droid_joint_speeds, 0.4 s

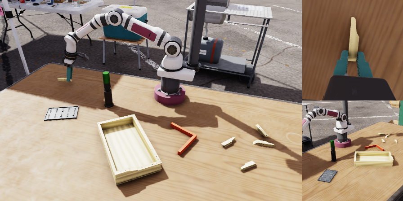R joints 84 61 62 -13 51 -20, 64 -583 45, 3 -24 -97, -98 -22 2, 16. Camera 1044 201 688, -79 -23 -56, -29 96 2

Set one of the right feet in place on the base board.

[-0.36, -0.66, 0.90, -0.45, -0.42, 0.73, 1.00]
